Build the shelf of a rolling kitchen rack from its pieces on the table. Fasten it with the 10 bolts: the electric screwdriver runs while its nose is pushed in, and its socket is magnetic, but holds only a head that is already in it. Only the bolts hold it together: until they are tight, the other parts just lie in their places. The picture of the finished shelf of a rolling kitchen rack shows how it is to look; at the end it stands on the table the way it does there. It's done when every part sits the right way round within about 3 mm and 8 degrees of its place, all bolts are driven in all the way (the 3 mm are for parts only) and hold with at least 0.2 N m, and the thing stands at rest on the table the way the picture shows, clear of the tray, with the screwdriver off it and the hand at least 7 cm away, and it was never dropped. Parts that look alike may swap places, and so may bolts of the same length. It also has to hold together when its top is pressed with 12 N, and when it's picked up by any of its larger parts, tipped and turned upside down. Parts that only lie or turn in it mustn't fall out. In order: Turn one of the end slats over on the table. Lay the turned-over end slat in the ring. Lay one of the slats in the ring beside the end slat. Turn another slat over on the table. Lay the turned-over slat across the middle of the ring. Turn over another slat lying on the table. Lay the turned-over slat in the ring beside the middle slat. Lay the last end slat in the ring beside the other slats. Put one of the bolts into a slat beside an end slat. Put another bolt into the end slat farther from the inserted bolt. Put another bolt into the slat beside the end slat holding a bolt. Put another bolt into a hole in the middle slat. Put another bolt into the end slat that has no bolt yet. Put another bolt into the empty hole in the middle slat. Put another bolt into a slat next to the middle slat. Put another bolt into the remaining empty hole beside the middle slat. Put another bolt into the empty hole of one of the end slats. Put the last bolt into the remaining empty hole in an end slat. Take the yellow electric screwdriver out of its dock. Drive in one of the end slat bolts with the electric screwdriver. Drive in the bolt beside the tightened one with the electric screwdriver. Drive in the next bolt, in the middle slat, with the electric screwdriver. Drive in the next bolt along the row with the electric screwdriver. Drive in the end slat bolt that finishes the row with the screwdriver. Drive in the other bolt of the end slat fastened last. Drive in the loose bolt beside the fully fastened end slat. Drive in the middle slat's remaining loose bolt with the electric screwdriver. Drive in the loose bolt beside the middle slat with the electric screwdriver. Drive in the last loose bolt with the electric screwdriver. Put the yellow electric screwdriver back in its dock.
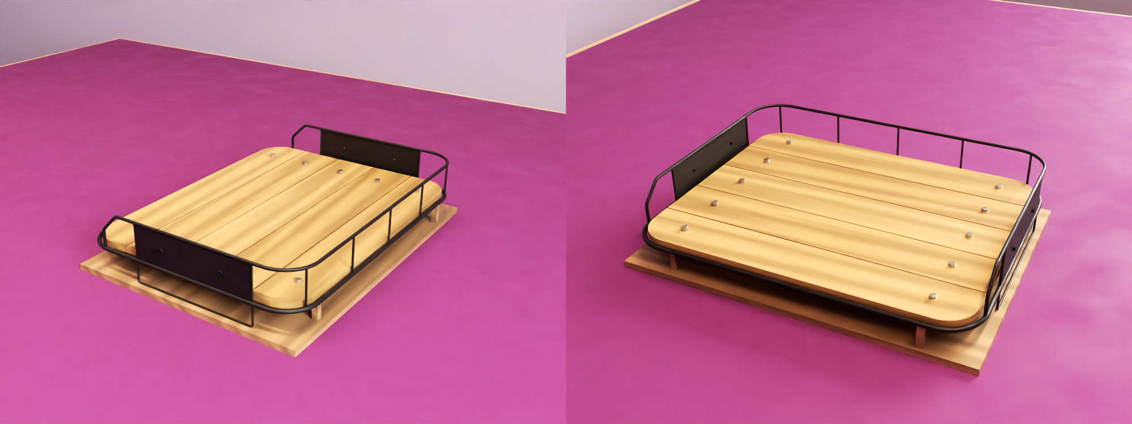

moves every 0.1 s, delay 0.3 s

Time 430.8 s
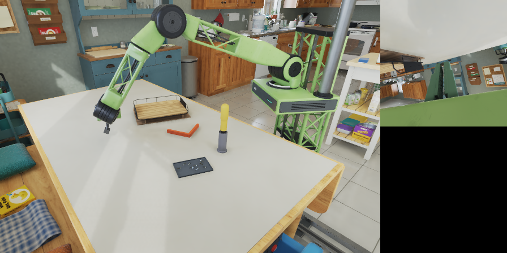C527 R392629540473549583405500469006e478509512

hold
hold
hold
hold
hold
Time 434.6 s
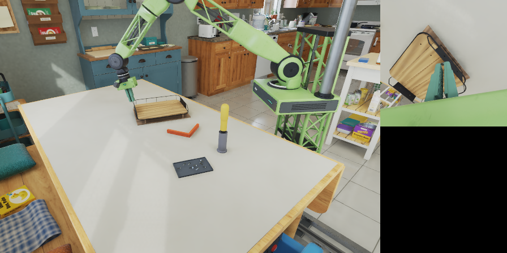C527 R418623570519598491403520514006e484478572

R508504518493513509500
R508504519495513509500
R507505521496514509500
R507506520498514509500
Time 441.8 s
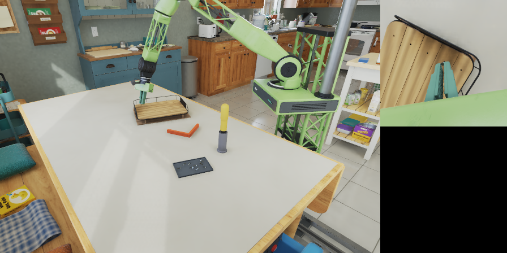C527 R424635588482594471415499552006e489473597

R500502500
hold
hold
hold
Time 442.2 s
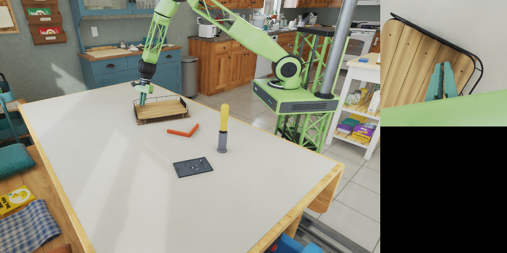C527 R424637588481594471415499552006e488475597

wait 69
R500502500
R500505500
R500506500e501507500
R500504500
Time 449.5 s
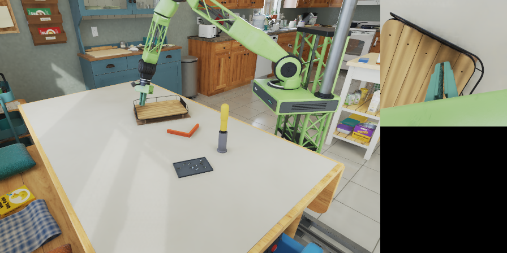C527 R424638588481594471415499552006e488475597

R500502500
hold
hold
hold
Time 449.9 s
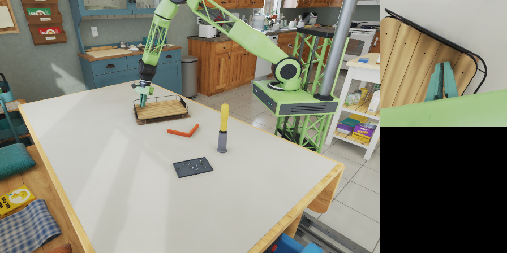C527 R424640588481594471415499552006e488477597

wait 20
R500500500500500500515
R500500500500500500505
hold
hold
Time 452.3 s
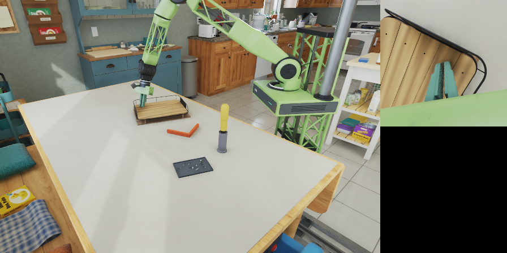C527 R424640588481594471415499552006e488477597

hold
R500499500
R500498500500500500505
R500498500
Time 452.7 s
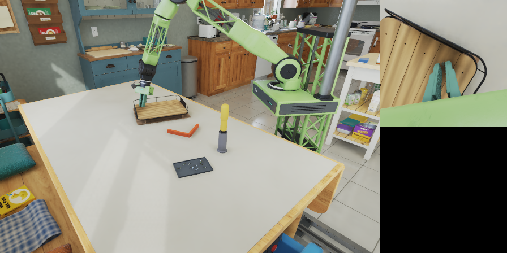C527 R424640588481594471415499552011e488477597

R500498500
hold
hold
R500500500
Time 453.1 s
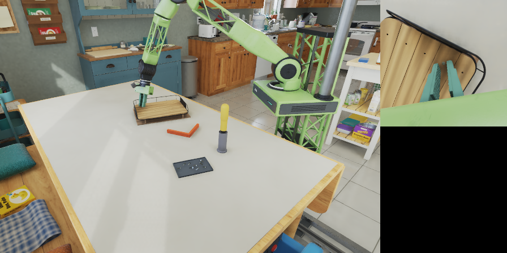C527 R424639588481594471415499552016e488477597

hold
hold
hold
hold
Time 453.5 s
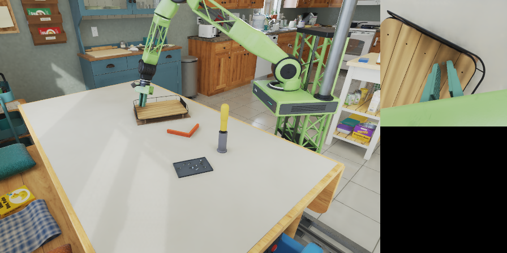C527 R424639588481594471415499552016e488477597

hold
hold
hold
hold
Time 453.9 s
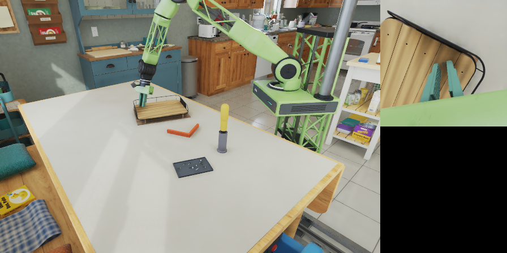C527 R424639588481594471415499552016e488476597

hold
hold
hold
hold
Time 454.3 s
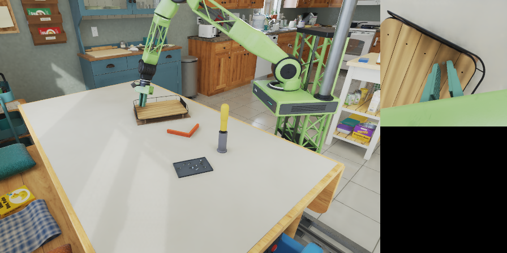C527 R424639588481594471415499552016e488476597

hold
hold
hold
hold
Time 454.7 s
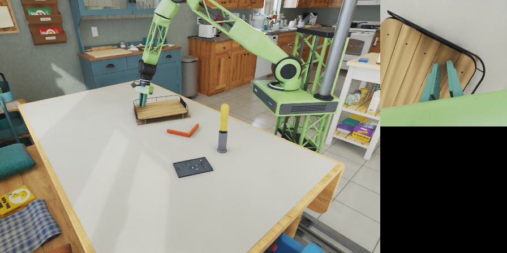C527 R424639588481594471415499552016e488476597

hold
hold
hold
hold
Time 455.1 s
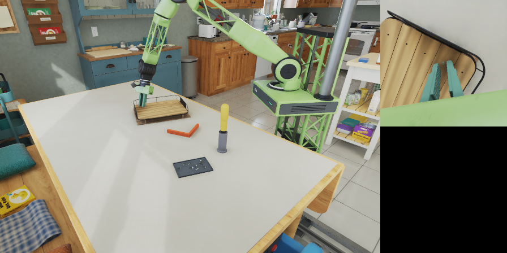C527 R424639588481594471415499552016e488476597

hold
hold
hold
hold
